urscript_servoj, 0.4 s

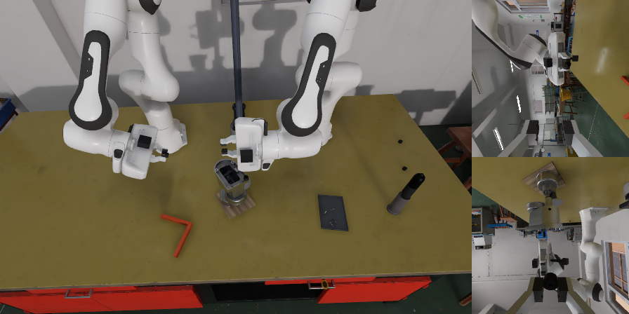R joints -21 -20 8 158 67 83 43, 397 -259 281, 0 92 -40, -100 2 5, 16. L joints 2 -2 30 143 117 71 -55, 430 -50 335, 0 -100 0, 0 0 -100, 27. Camera 969 -6 884, -67 -2 -74, 2 100 -4
servoj([-0.3631, -0.3411, 0.1387, 2.7572, 1.1632, 1.4465, 0.7467]) # right
rq_move(205) # right
servoj([0.0422, -0.0392, 0.5214, 2.4896, 2.0363, 1.2386, -0.9631]) # left
rq_move(168) # left

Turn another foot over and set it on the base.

servoj([-0.2209, -0.2713, 0.1992, 2.7263, 1.4876, 1.5096, 0.7025]) # right
rq_move(255) # right
servoj([0.0439, -0.0356, 0.5240, 2.4874, 2.0370, 1.2343, -0.9619]) # left
